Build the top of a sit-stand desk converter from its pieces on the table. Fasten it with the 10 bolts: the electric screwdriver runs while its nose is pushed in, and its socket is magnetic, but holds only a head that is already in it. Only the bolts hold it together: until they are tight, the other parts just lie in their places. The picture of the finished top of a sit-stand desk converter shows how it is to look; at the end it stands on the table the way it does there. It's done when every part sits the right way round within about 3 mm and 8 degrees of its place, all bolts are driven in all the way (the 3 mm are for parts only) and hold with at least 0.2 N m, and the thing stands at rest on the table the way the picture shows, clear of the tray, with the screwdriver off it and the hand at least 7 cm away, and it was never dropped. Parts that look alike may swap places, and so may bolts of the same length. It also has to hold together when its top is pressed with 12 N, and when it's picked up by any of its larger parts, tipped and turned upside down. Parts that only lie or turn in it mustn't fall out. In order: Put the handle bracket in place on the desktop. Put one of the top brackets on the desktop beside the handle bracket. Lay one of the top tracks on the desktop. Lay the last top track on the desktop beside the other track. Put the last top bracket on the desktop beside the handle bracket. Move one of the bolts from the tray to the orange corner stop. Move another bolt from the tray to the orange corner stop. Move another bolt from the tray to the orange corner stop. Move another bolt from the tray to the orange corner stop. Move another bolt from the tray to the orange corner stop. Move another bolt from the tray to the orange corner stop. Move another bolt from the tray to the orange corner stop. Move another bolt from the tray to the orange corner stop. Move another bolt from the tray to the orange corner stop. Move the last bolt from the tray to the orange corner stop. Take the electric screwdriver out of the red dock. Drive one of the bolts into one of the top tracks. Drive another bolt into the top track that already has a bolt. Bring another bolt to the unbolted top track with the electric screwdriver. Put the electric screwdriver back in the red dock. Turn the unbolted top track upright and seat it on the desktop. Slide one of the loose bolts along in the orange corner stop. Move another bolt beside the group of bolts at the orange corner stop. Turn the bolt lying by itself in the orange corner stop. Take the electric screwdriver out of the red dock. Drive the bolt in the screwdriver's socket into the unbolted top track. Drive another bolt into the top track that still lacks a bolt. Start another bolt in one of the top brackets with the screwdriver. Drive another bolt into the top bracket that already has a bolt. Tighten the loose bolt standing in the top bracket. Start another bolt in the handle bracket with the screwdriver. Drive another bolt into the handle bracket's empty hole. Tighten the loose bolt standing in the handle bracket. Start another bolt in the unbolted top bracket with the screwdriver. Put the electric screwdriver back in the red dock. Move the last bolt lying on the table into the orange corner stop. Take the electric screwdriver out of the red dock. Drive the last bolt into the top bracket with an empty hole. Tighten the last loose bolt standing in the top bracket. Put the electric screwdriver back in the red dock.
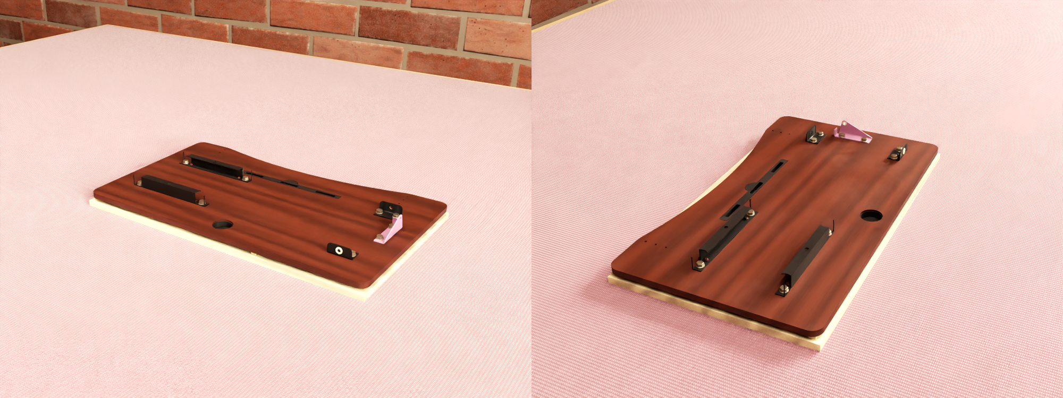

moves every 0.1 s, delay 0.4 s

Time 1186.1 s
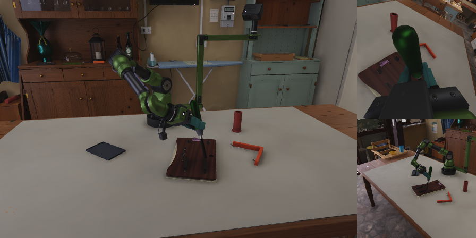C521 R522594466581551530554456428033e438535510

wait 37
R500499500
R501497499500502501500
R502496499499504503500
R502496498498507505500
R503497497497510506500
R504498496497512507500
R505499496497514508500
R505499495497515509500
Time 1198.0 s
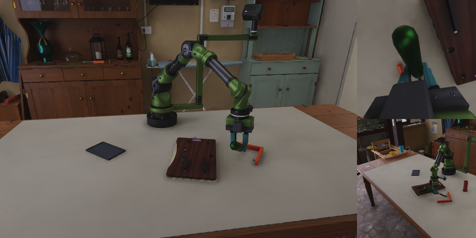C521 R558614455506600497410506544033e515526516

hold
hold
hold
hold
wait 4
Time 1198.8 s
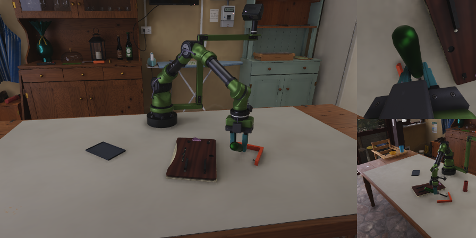C521 R559614456506600498410506544033e515526516

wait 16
R500499499498500500500
R501497499498499499500
R501497499496497496500
R502497499495495493500
R502498498495493491500
R502498498495492490500
R501498499495492491500
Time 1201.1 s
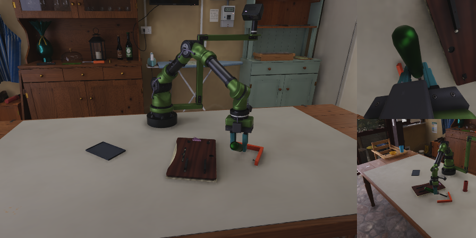C521 R559614456508600496410508543033e514525516

R501498499496494492500
R501500500
R501501501499499499500
R501501501
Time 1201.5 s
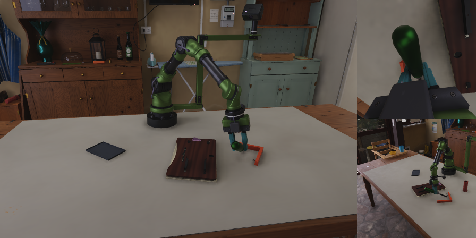C521 R560614455522597490408524531033e509521516

hold
hold
hold
hold
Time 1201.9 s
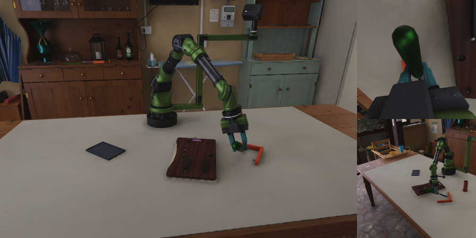C521 R560614455528595489408530527033e505519516

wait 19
R500500500499500500500
R500499500498499498500
R500497500497498496500
R499497499495496492500
R499497499494494489500
R499498499494493488500
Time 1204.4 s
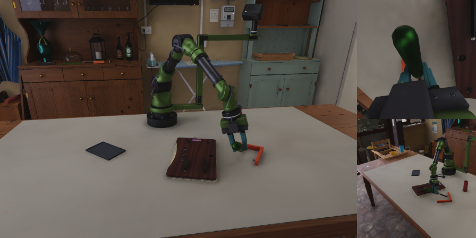C521 R560614455529595489409531527033e505519516

R499498500494494489500
R499500501496497493500
R500501501
hold
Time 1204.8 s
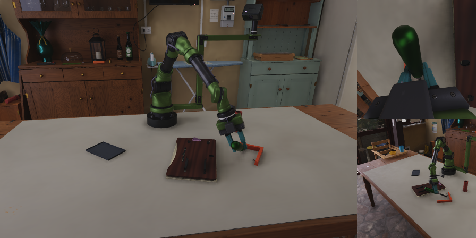C521 R560614455542590485412544517033e499517515

R500500500
hold
hold
hold
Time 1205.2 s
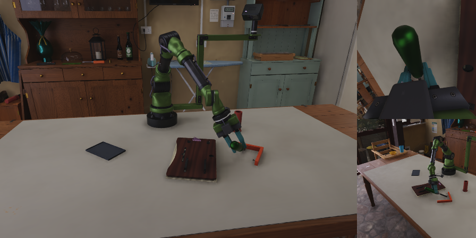C521 R560614456550585483415552512033e491517513

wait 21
R500500501
R501500502
R501500503
R501499502
R502499502
R502499502
R501499502
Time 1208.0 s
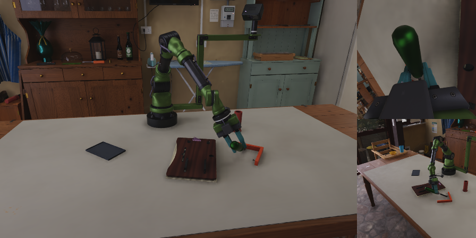C521 R560614456550585483415552512033e491517513

R501499502
R500499502
R500499502
R500499500
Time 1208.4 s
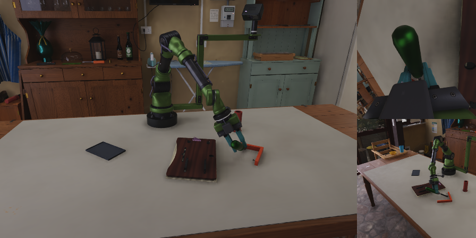C521 R561614457550585483415552512033e492517513

R501498500
hold
R500498500
R500498500
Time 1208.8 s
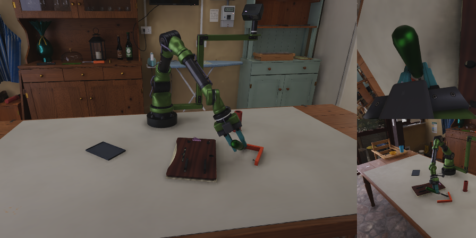C521 R561614458550585483415552512033e492516514

hold
hold
R499500500
R498500498
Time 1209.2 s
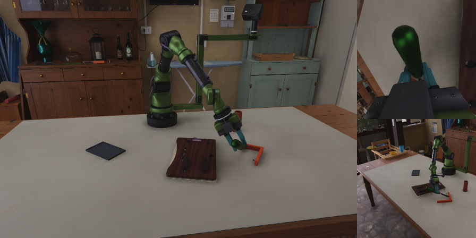C521 R561613458549585482415552512033e492516514

R497500496
R498500495
R498499496
hold
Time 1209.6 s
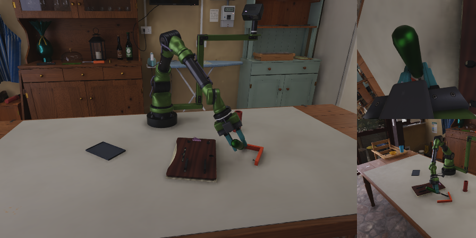C521 R561613458549585482415552512033e492516514

hold
hold
hold
Re504499502
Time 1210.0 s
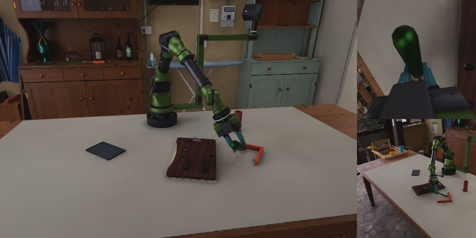C521 R560613456549585483415552512033e492517513

hold
hold
hold
hold
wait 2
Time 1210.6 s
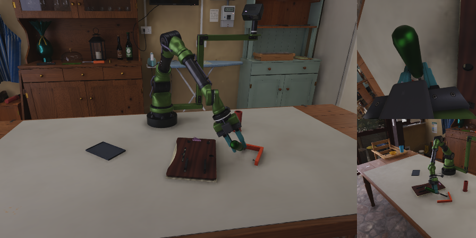C521 R560613456549585482415552512033e493517514

hold
hold
hold
hold
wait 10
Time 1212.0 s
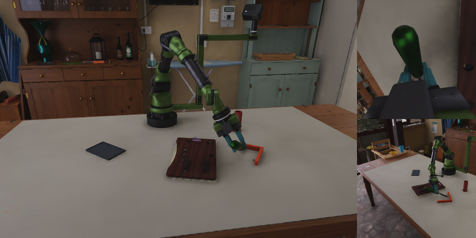C521 R560613456549585482415552512033e493517514

hold
hold
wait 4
R500498499
R499494498
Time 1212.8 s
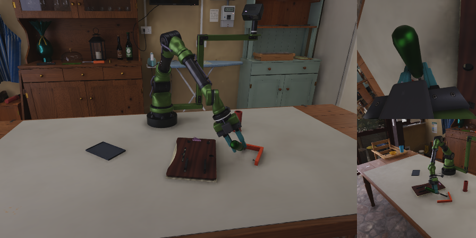C521 R560613456549585482415552512033e493517514

R497489497
R493485495501503502500
R489484492502506504500
R485485489503509506500
R481487487504512508500
R479488486503514510500
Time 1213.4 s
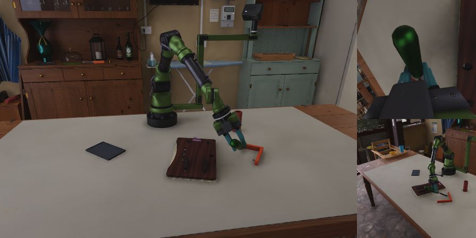C521 R559611455549585482415552512033e492516514

R478489485502515510500
R479488485500515510500
R480488486498514511500
R482488487496514511500
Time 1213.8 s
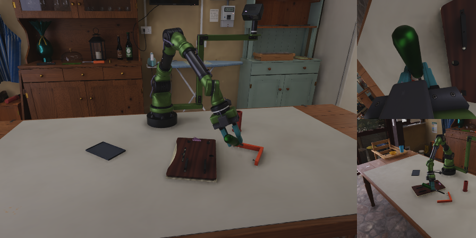C521 R553605451539590481414543526033e496513519

R483488488495514512500
R483488489494513512500
R484488490493511512500
R484489491492510513500
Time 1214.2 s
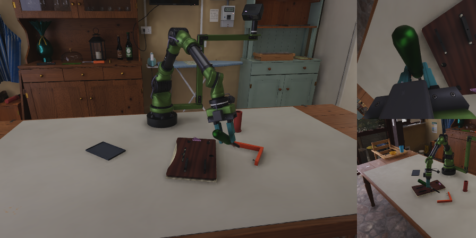C521 R543600445520595475416529545033e501513522

R485489491492510514500
R486489492492510514500
R487490492492509514500
R488491492491508514500
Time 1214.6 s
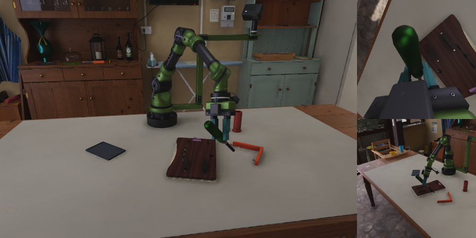C521 R536595440497594465422519560033e508513526

R488491492491507515500
R488492493491507515500
R489494493492507515500
R490496494492506515500
